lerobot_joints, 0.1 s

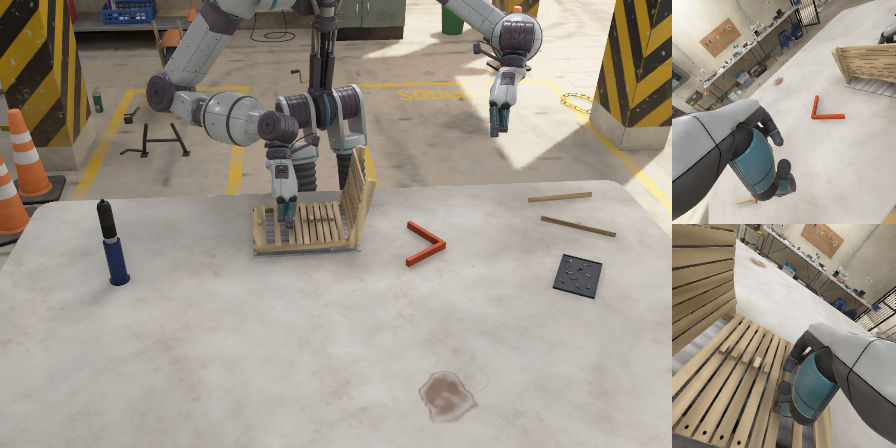R joints -21 30 -8 134 -9 -71 54, 360 -292 34, 4 0 -100, 91 -41 4, 9, tips 24 36 132, 27 75 135, 9 55 79. L joints 13 55 -11 132 58 -71 2, 481 253 236, 0 0 -100, -77 64 0, 15, tips 24 -33 133, 26 -82 135, 9 -55 93. Torso joints 560. Base. Camera 1711 -815 966, -75 37 -54, 44 90 0
{"right_j1.pos": -21.2, "right_j2.pos": 30.1, "right_j3.pos": -8.4, "right_j4.pos": 133.7, "right_j5.pos": -9.2, "right_j6.pos": -71.2, "right_j7.pos": 54.1, "right_grip.pos": 7, "right_thumb_x.pos": 24.3, "right_thumb_y.pos": 35.9, "right_thumb_z.pos": 132.2, "right_index_x.pos": 27.0, "right_index_y.pos": 74.7, "right_index_z.pos": 134.7, "right_middle_x.pos": 8.5, "right_middle_y.pos": 55.5, "right_middle_z.pos": 79.0, "left_j1.pos": 12.8, "left_j2.pos": 55.3, "left_j3.pos": -11.1, "left_j4.pos": 131.5, "left_j5.pos": 58.4, "left_j6.pos": -71.1, "left_j7.pos": 1.6, "left_grip.pos": 12, "left_thumb_x.pos": 24.2, "left_thumb_y.pos": -33.3, "left_thumb_z.pos": 133.0, "left_index_x.pos": 25.9, "left_index_y.pos": -82.3, "left_index_z.pos": 134.9, "left_middle_x.pos": 8.7, "left_middle_y.pos": -54.5, "left_middle_z.pos": 93.0, "t1.pos": 560.1, "forward.pos": 0.0, "left.pos": 0.0, "turn_left.pos": 0.0}

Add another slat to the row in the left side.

{"right_j1.pos": -21.1, "right_j2.pos": 30.1, "right_j3.pos": -8.4, "right_j4.pos": 133.7, "right_j5.pos": -9.2, "right_j6.pos": -71.2, "right_j7.pos": 54.0, "right_grip.pos": 12, "right_thumb_x.pos": 24.3, "right_thumb_y.pos": 30.9, "right_thumb_z.pos": 132.2, "right_index_x.pos": 25.9, "right_index_y.pos": 79.7, "right_index_z.pos": 134.7, "right_middle_x.pos": 8.5, "right_middle_y.pos": 55.2, "right_middle_z.pos": 79.3, "left_j1.pos": 12.9, "left_j2.pos": 55.3, "left_j3.pos": -11.1, "left_j4.pos": 131.5, "left_j5.pos": 58.4, "left_j6.pos": -71.1, "left_j7.pos": 1.6, "left_grip.pos": 12, "left_thumb_x.pos": 24.1, "left_thumb_y.pos": -33.5, "left_thumb_z.pos": 133.0, "left_index_x.pos": 25.9, "left_index_y.pos": -82.3, "left_index_z.pos": 134.9, "left_middle_x.pos": 8.7, "left_middle_y.pos": -54.6, "left_middle_z.pos": 93.0, "t1.pos": 560.1, "forward.pos": -0.2, "left.pos": -0.2, "turn_left.pos": 0.0}
